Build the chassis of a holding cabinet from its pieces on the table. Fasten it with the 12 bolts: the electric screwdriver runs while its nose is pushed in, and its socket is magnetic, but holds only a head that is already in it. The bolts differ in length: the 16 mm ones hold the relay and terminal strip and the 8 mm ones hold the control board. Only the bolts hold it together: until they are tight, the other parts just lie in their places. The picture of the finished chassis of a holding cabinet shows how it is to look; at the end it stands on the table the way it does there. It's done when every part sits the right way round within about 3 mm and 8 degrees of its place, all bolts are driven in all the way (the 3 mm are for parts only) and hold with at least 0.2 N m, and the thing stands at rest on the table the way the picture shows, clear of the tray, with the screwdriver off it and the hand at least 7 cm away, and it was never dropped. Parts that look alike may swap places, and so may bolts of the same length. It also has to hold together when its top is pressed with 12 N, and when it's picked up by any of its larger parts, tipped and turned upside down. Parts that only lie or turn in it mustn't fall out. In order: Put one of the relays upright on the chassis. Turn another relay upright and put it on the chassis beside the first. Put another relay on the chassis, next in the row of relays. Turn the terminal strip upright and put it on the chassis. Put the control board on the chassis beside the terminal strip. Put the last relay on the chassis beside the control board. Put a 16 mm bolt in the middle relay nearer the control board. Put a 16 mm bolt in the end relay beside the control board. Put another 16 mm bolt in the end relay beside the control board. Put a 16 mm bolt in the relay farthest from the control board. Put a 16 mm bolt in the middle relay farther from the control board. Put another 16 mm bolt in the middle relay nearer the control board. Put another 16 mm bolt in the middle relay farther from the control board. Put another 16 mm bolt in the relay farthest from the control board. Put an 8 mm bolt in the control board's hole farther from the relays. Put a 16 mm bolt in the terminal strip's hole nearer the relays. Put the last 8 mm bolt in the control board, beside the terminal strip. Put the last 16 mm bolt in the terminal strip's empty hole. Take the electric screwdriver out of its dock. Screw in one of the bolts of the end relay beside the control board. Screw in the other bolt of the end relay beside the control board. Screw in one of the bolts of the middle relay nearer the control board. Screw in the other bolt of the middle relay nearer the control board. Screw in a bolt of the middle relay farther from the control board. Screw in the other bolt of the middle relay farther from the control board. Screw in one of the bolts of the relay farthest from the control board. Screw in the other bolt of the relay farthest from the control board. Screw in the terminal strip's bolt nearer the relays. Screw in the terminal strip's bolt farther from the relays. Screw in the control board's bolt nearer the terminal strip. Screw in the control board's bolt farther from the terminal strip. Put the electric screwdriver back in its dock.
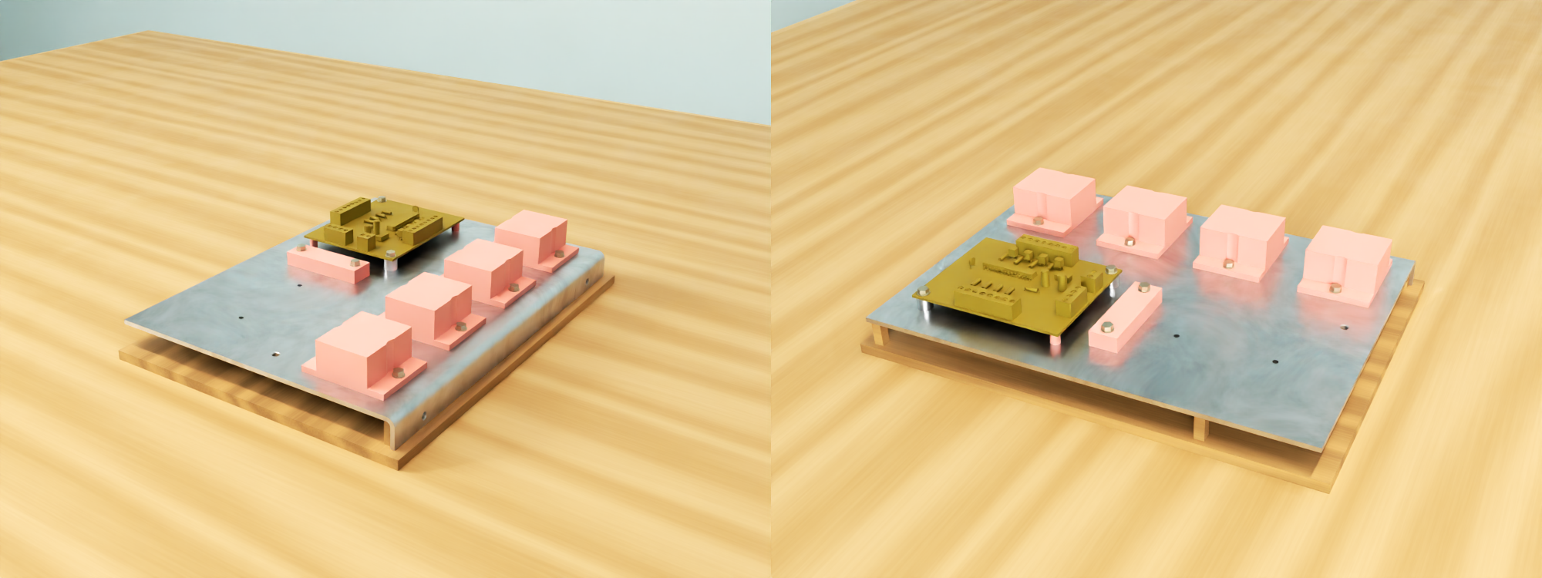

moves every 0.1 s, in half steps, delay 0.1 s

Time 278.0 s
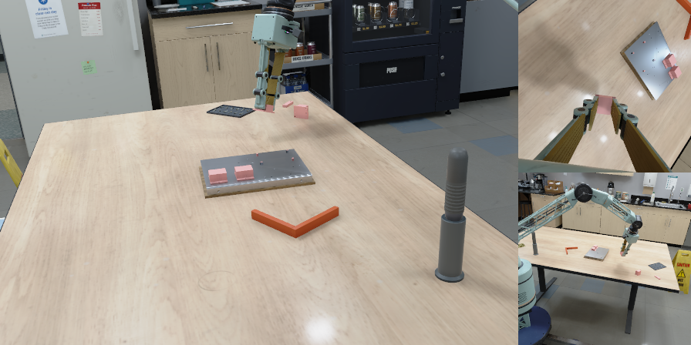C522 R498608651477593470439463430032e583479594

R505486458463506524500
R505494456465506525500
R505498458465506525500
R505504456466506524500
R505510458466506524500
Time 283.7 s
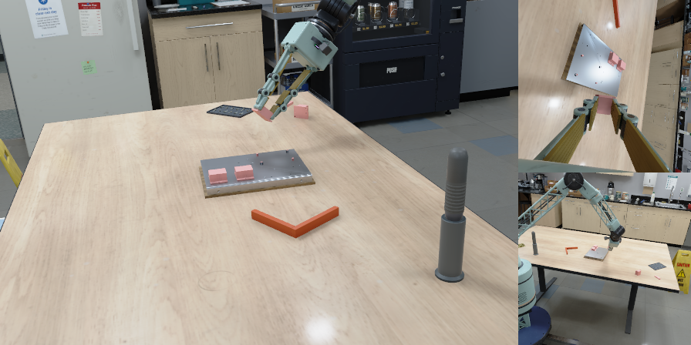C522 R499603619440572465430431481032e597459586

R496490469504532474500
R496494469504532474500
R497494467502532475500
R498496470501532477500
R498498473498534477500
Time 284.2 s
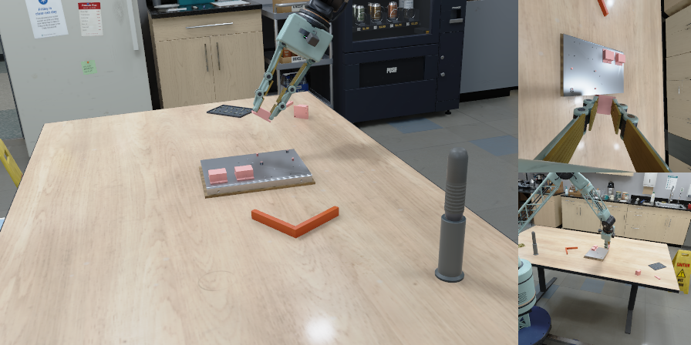C522 R498601611448584482415448503032e596446567

R500500474497534479500
R500500474497534479500
R500500474496534481500
R501502472496536481500
R501506472494536480500
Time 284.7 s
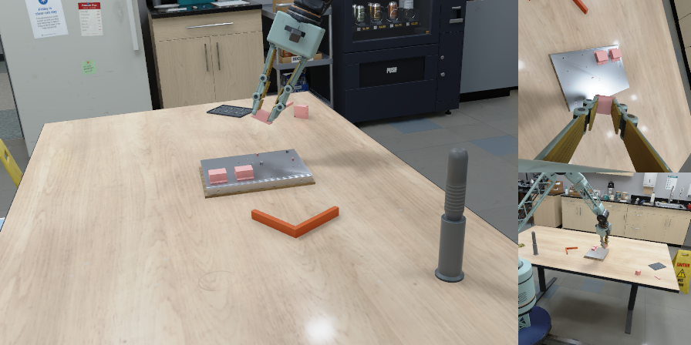C522 R498601604460592494413465534032e593439553

R500508469495536482500
R500510467495536482500
R499510464494536484500
R500512462494536484500
R500512462495536485500
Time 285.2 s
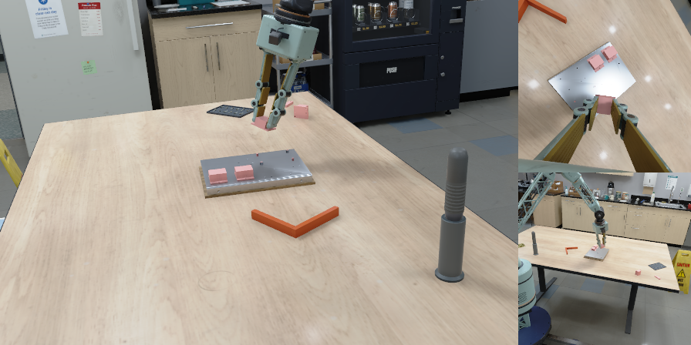C522 R498604595473596500425479562032e588439545

R498514458495538485500
R499514457495538485500
R500518455495538485500
R498518454495538485500
R497520453495538485500
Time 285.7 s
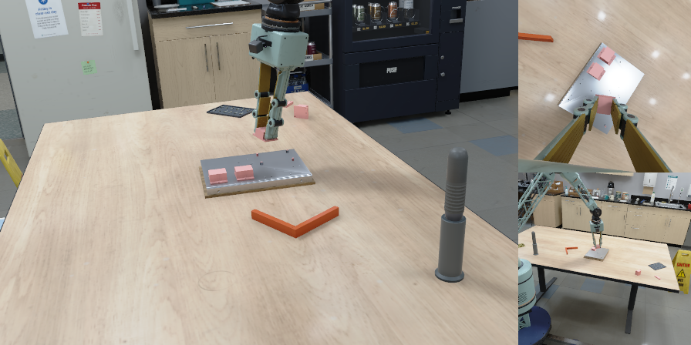C522 R498607585483599503445488583032e583439540

R498520451495536485500
R499520452494536487500
R498522454494536487500
R500532460493532489500
R499546468494524491500
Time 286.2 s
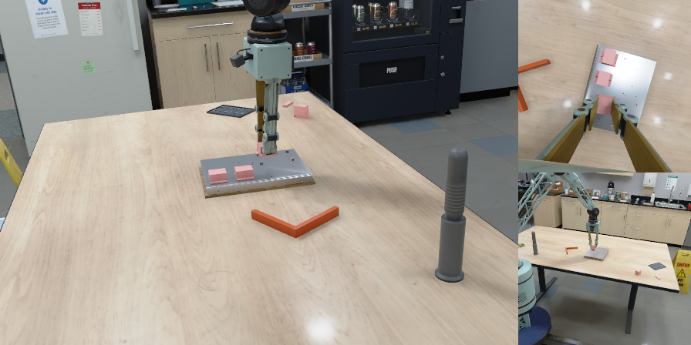C522 R498613573496600502474497597032e575443534

R500546481495516497500
R498534492
R500518500
hold
hold
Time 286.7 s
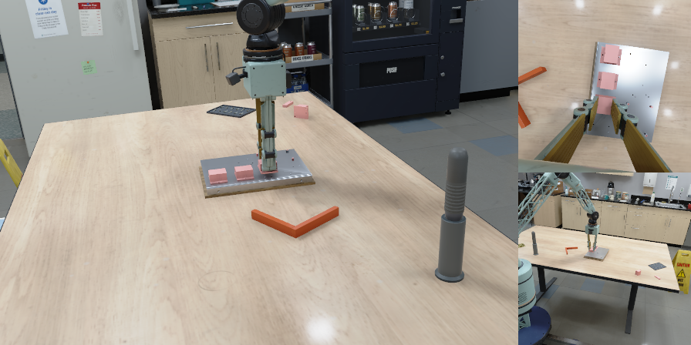C522 R498622570499600499484501599032e569448535

hold
hold
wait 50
R503506499499500497500
R506510499
R504514500
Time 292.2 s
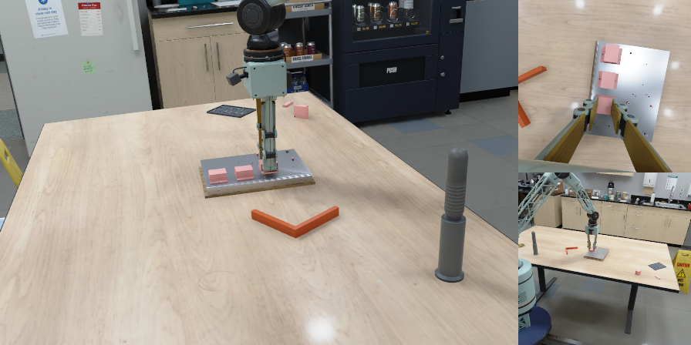C522 R498622570499600499483501599032e569448535

R503510499501500498500
R500510500
R501506498
R500504500
hold
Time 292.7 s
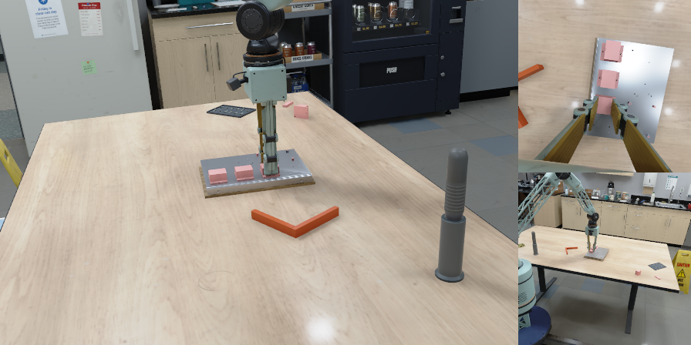C522 R498624570500600500484500599032e567450536

hold
hold
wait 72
R500502500500500500515
R500502500500500500512
hold
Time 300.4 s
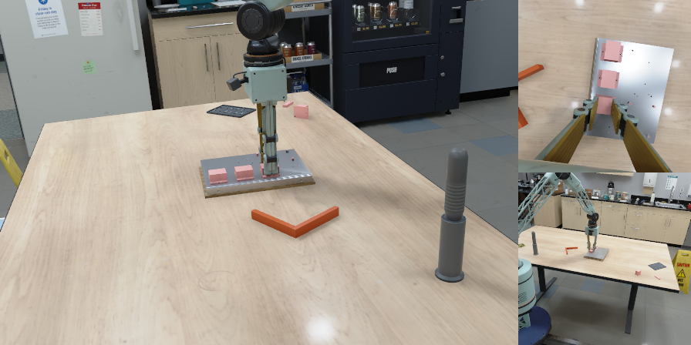C522 R498624570500600500483500599032e567450536

hold
hold
R500494500
R500486500
R500472500
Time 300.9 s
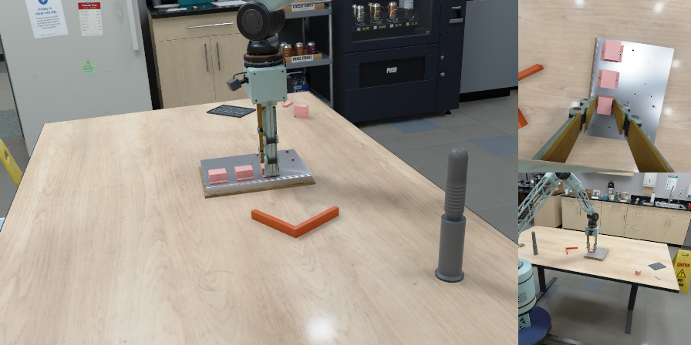C522 R498624570500600500483500599044e567450536

R500458500
R500450500
R500450500
R500464500
R499476502
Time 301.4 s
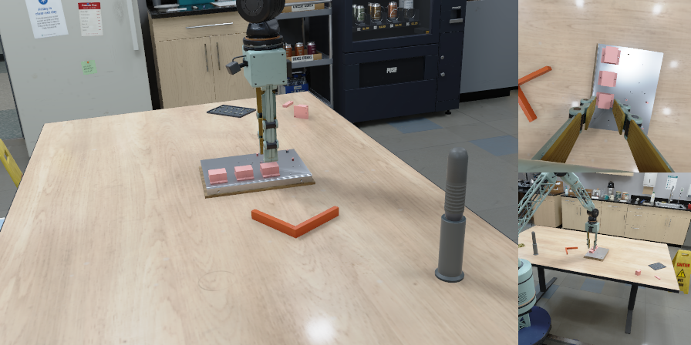C522 R499614570500600500483500599044e572444533

R500488500
R500498500
hold
hold
hold
